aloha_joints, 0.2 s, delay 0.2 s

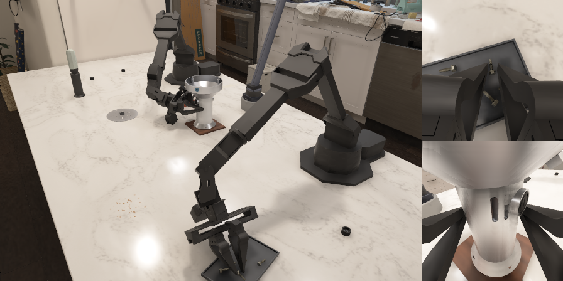R joints 47 44 86 88 80 -128, 262 35 83, -64 76 -13, 77 64 -1, 60. L joints -3 36 85 -46 62 108, 547 627 19, 3 64 -77, 100 -5 0, 12. Camera 831 974 565, -47 -73 -49, -84 54 0
[-0.056, 0.636, 1.491, -0.804, 1.089, 1.878, 0.18, 0.812, 0.770, 1.497, 1.545, 1.399, -2.242, 0.92]

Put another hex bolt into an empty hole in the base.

[-0.055, 0.636, 1.495, -0.807, 1.089, 1.878, 0.06, 0.812, 0.770, 1.497, 1.545, 1.399, -2.242, 0.85]
